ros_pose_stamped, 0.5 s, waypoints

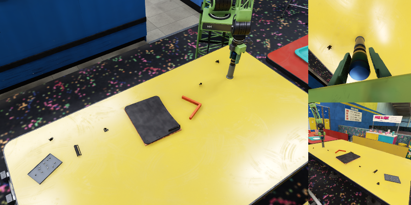R 615 113 900, -1 2 -100, 83 56 0, 50. Base. Camera 2024 -79 1971, -66 -16 -73, -20 98 -3
pose: {position: {x: 0.6150, y: 0.1128, z: 0.8997}, orientation: {x: -0.467, y: -0.884, z: -0.004, w: 0.010}}
gripper: {position: 0.0502}
base: {forward: 0.0000, left: 0.0000, turn_left: 0.000}

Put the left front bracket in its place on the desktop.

pose: {position: {x: 0.6149, y: 0.1133, z: 0.9101}, orientation: {x: -0.467, y: -0.884, z: -0.004, w: 0.010}}
gripper: {position: 0.0552}
